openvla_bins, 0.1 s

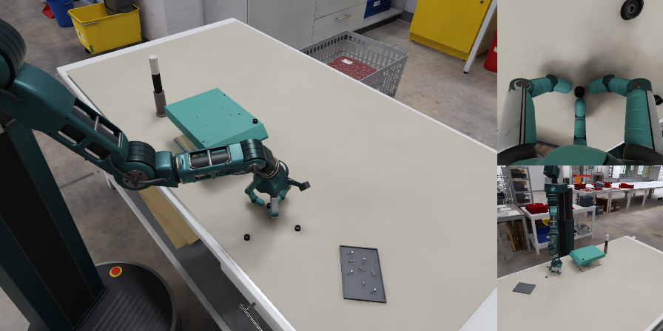R 59 120 1087, -1 75 67, -78 41 -47, 29, tips 0 -22 136, 20 11 136, -20 11 136. Base. Camera 813, 1 -74 -67

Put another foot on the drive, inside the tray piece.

128 128 128 128 128 128 42 128 130 128 126 127 128 130 126 128 128 128 128
